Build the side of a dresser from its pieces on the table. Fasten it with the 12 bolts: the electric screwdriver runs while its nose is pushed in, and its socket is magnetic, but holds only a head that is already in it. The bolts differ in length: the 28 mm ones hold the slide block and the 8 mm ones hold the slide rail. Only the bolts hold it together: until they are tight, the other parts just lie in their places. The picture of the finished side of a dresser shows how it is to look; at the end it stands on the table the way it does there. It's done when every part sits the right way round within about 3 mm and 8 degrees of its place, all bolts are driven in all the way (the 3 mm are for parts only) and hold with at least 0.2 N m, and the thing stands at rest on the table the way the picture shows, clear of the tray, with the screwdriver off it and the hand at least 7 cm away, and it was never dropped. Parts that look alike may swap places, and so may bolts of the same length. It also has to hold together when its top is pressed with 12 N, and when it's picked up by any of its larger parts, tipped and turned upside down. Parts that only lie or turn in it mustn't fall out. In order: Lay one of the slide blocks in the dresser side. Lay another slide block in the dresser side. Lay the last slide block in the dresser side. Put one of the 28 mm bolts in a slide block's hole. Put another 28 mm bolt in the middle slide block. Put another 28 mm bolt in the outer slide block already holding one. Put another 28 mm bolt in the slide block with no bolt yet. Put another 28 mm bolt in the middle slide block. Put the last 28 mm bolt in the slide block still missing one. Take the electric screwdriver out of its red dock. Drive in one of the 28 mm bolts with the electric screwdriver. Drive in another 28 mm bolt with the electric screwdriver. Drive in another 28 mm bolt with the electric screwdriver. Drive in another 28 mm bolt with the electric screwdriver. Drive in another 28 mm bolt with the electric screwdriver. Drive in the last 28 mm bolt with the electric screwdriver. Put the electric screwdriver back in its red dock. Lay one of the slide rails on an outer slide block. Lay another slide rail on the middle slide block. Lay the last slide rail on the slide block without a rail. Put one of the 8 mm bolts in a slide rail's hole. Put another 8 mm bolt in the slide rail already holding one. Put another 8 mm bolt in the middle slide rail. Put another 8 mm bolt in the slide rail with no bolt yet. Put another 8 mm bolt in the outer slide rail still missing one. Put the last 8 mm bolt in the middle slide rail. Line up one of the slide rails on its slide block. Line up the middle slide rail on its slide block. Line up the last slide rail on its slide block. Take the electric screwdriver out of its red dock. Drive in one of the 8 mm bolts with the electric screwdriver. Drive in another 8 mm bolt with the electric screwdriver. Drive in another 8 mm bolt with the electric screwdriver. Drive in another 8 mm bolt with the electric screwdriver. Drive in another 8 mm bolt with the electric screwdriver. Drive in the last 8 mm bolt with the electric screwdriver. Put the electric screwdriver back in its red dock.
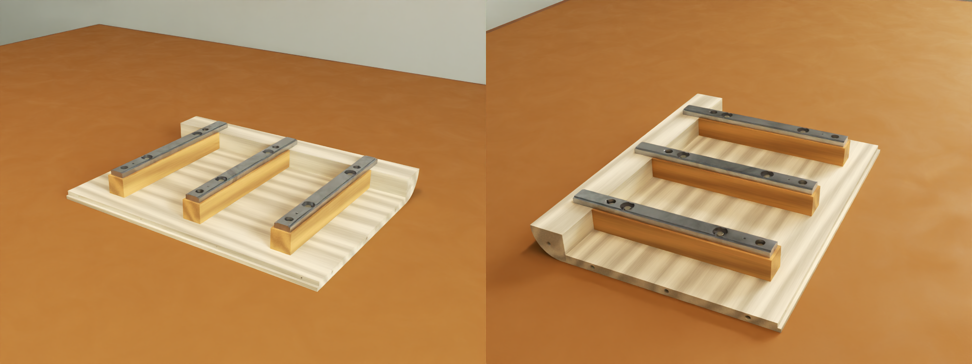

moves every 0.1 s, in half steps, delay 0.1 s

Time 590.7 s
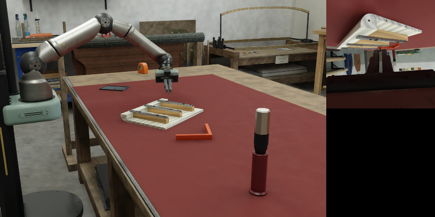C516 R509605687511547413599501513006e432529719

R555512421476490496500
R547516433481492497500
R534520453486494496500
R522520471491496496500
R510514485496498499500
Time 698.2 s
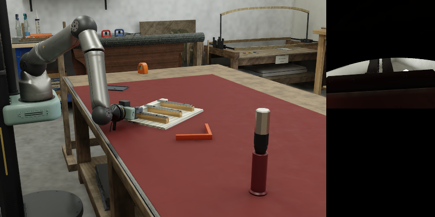C516 R478612638554516582416501555006e424525634

hold
hold
R500500500500500500515
R500500500500500500506
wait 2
R500500500500500500506
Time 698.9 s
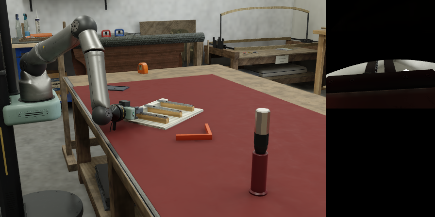C516 R478612638554516582416501555012e424525634

R500496500
R500492500
R500490500
R500490500
hold
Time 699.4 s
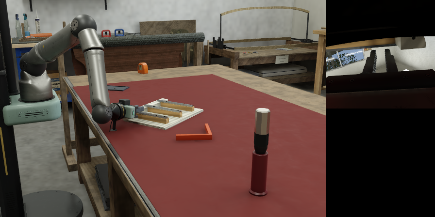C516 R478610638554516582416501555018e424523635

R500498500
hold
hold
hold
hold
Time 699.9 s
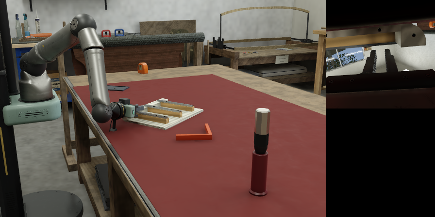C516 R478610638554516582416501555018e424523635

hold
hold
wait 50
R500498500
R499496502
R498494503498498499500
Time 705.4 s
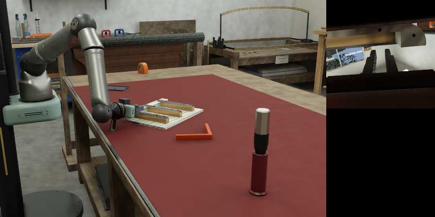C516 R478609638554516582416501555018e423523635

R496492509497494501500
R495490518495488504500
R492486531492480504500
R488486540489472505494
R486490543488468507500
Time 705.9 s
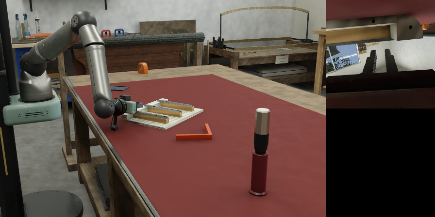C516 R477607643544521587410502544018e424519640

R486492546487466506500
R484494549488464504500
R483496551486464503500
R484498549486466503500
R484498549487466501500e512490547
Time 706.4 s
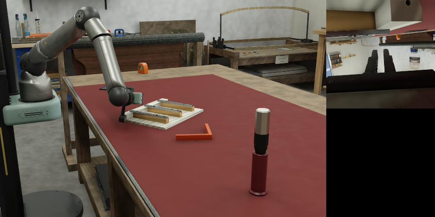C516 R473605657513534593401501513012e427515650

R484500549486466500500
R484500549486466500500
R485498548486466500500
R484498549487464498500
R484500549486464496500
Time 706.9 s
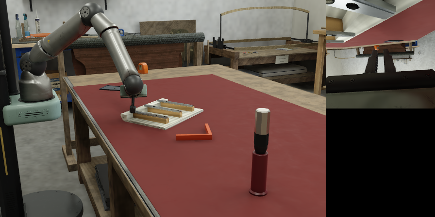C516 R468604671483546587402501481012e428512663

R485500548486466496500
R486500550486466496500
R484502549486466496500
R484502549487466494500
R482500548488466492500
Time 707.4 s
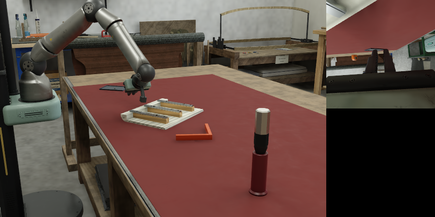C516 R464605685459558570414500450012e428508676

R482500548488466492500
R484500549488464492500
R484502549489464491500
R484502549491466489500
R484502549492466490500
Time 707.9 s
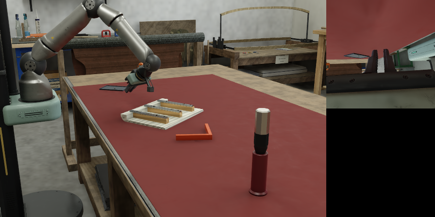C516 R459605699445569547435500424012e424504689

R484502549492466490500
R485502548492466487500
R483502547493466486500
R484502549494466487500
R484502549496466488500
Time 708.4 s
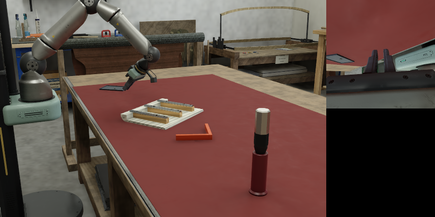C516 R455605713442578523463500407012e418500700

R484502549496466488500
R484504549497466486500e474490543
R484504549497466486500
R483504547497466486500
R483504547500466486500
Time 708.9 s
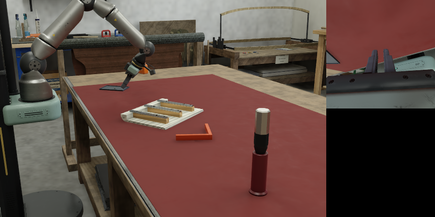C516 R450606727448585502495499400012e411497711

R484504549500466486500
R483504551500466486500
R484504549503466485500
R484504549504466486500
R484506549504466486500
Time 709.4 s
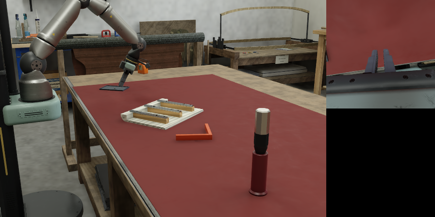C516 R445607741462592489527499404012e404495717

R484506549504466486500
R485504548506466487500
R485506548508466488500
R482506548508466488500
R484506549508466488500
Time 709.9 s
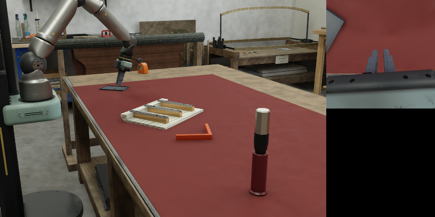C516 R440609754478596484557499418012e398493722

R484508549509466489500
R485510548509466489500
R485508548509466489500
R484508549511466491500
R484510549513466492500
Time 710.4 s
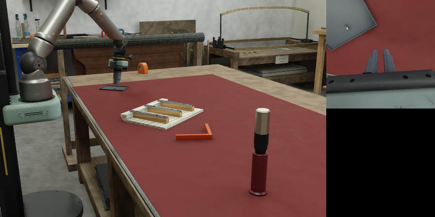C516 R435611768493599487580498440012e393492725

R484512549513466492500
R485514548513466494500
R486518543512470496500
R488520536509474497500
R489518527507482497500
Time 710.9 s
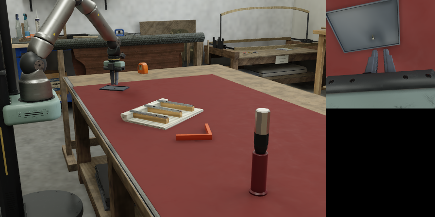C516 R430615780501600498594499467012e393494728

R493516517507488497500
R497512508
R501506503
hold
hold
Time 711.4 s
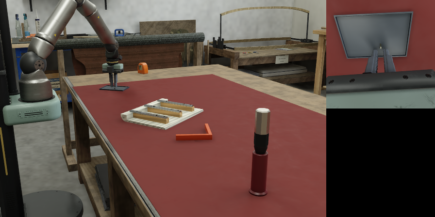C516 R429618783502600501597498474012e394495729

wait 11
R500502500
R500504500
R500508500
R500512500
R500514500
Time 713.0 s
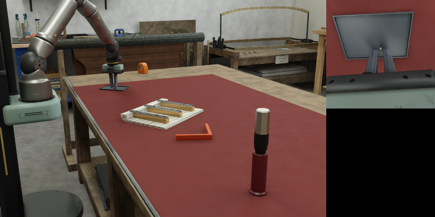C516 R429619783502600501597498474012e395496729

R500510500
R500506500
hold
hold
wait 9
R500500500500500500488
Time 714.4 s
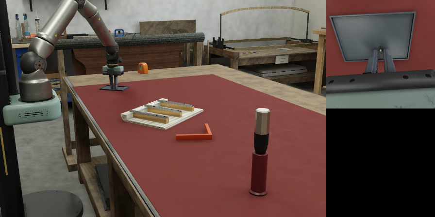C516 R429621783502600501597498474012e395496730

hold
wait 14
R500498500
R500492500
R501486498
R504478493496498502500
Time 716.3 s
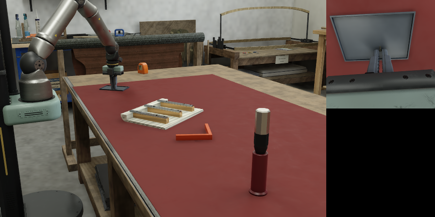C516 R429620783502600501597498474006e395496729

R509470487492494502500
R514466478486490503500
R519466467482486505500
R527470460478482504500
R528474454473480504500
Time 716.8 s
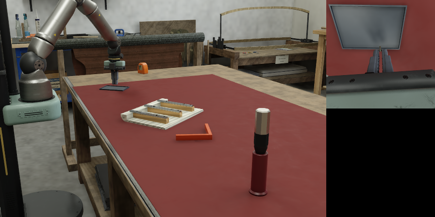C516 R433612777500600490599499483006e395494727

R529482452472480503500
R528492451472480503500
R528500451473480501500
R528506454474480499500
R525510459476482501500
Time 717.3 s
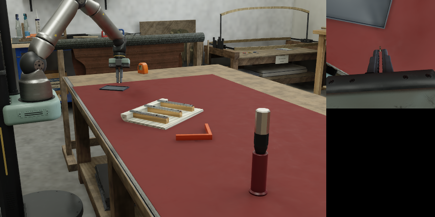C516 R440609763502594465600499503006e397497730

R519516467479484498500
R515514477485488497500
R510512485491494499500
R504508493
hold
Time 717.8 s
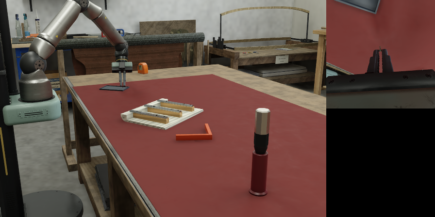C516 R444613756506588453599500514006e399501733

hold
R500500500
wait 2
B500496500
B499486500
B499473500
B500461500
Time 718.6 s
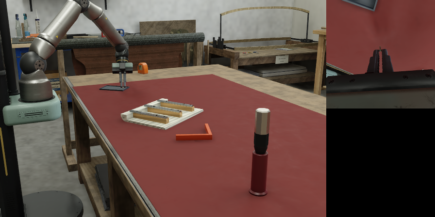C516 R445613752506588453599500514006e401501728

B500451500
B499443500
B499439500
B499438500
B499440499
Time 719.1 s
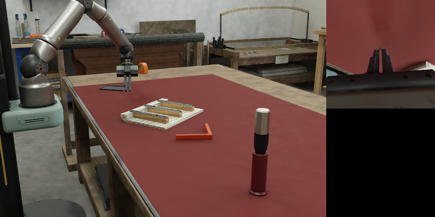C516 R456613725506588453599500513006e412501699

B500446499
B500454500
B499464500
B499476500
B500489500
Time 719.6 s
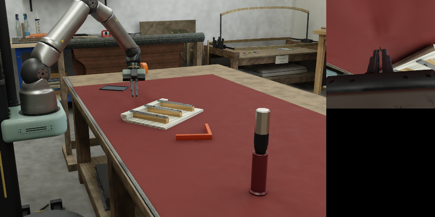C516 R465613700506588453599500513006e420501677

hold
hold
hold
hold
hold
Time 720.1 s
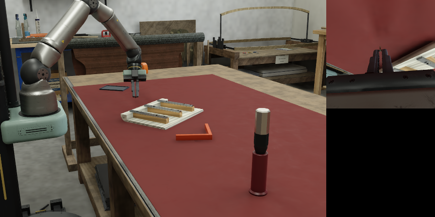C516 R466613699506588453599500513006e420501676

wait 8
R501498498
R503494495497498501500
R506488487493494500500
R513482477487490498500
R520476466479486496500
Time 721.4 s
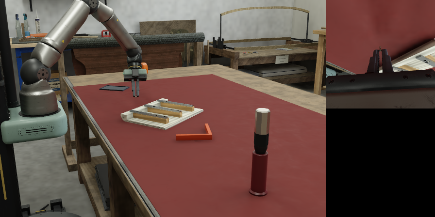C516 R467611697508586450599501516006e419500676

R529472457476480493500
R532474452473478494500
R533478447471478493500
R533484447471476490500
R531488446470476487500
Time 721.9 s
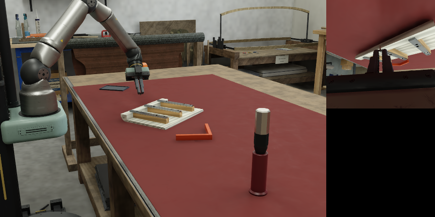C516 R475605684524571433594501535006e417500678

R532492449472476488500
R532494449473476487500
R530498448474478485500
R530504448474478485500
R530510451475478483500
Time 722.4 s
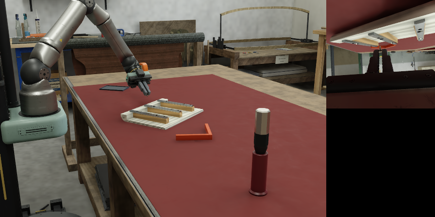C516 R483603669547548426584502554006e415503682

R526516457478480486500
R520522466483484489500
R514522476489488491500
R509520487494492494500
R503512495
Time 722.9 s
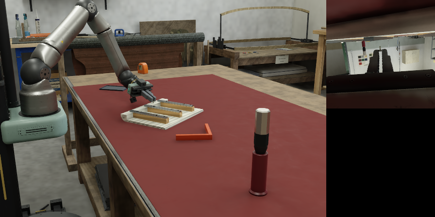C516 R490608658562530428575502566006e417510689

R499506497
R500502500
hold
hold
hold
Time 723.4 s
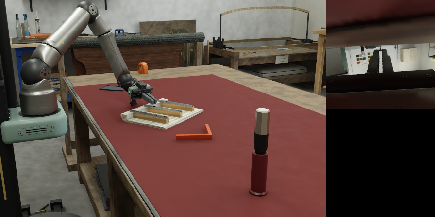C516 R490610658563529428575503566006e417511689

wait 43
R500502500
R500504500
R500506500
R500506500
R500506500
R500506500
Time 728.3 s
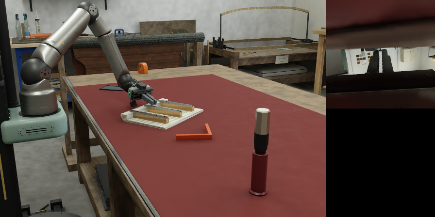C516 R490611658563529428575503566006e418512690

hold
R500504500
hold
hold
hold
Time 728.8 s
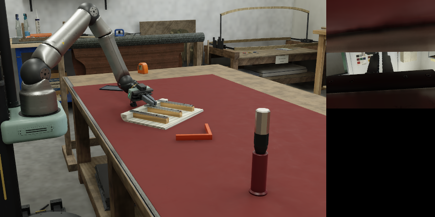C516 R490612658563529428575503566006e418513690

hold
hold
R500500500500500500514
R500500500500500500506
hold
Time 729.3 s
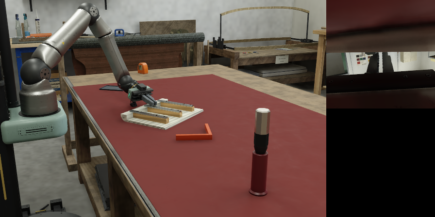C516 R490612658563529428575503566018e418513690

R500496500500500500506
R500492500
R500490500
R500490500
hold
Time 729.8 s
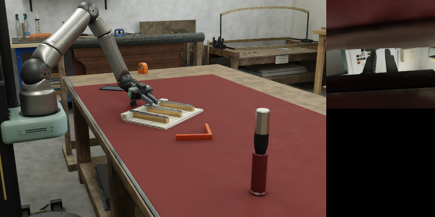C516 R490610658563529428575503566018e417511689

hold
hold
R500498500
hold
hold
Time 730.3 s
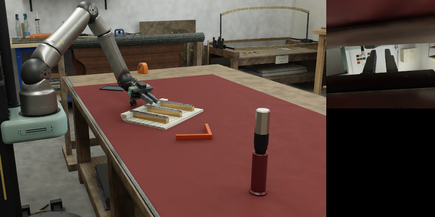C516 R490609658563529428575503566018e417511689

hold
hold
hold
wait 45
R500498500
R502494501502500501500
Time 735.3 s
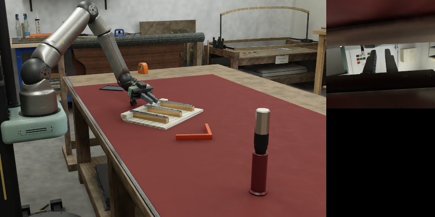C516 R490609658563529428575503566018e417511689

R505490503505500503500
R507488507511498509500
R511488509516496516500
R515488510521494519510
R520492513524494521500
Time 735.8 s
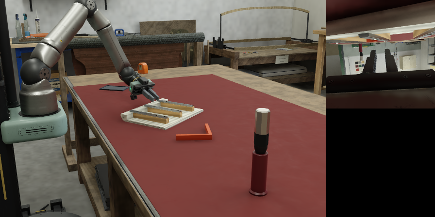C516 R492606660561544434573502569028e417502681

R521494516525494524500
R521496516527494525500
R522498514527492525500
R522500514525492524500
R521500516524494525500
